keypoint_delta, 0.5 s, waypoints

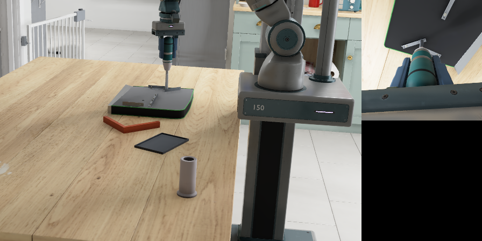R -29 414 2164, 1 100 0, -92 1 -38, 36. Base. Camera 581, 1 29 96, 100 -4 0

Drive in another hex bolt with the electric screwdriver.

R499500500495500485507500515 B500500500
